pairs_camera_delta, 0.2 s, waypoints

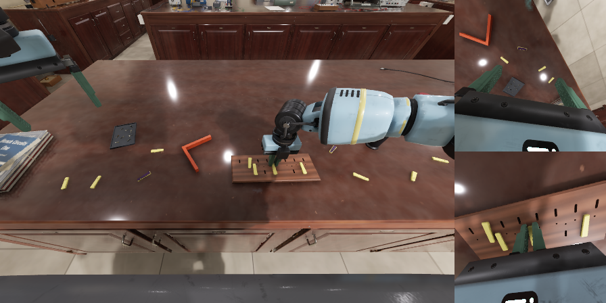R 171 41 571, 0 65 76, 100 -2 2, 10. L -331 -80 309, 0 64 77, -76 50 -42, 110. Base. Head 0 50. Camera 492, 0 -64 -77

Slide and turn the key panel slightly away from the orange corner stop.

R: position x=+0 y=+1 z=+1 grip=-10 | L: position x=+0 y=+0 z=+0
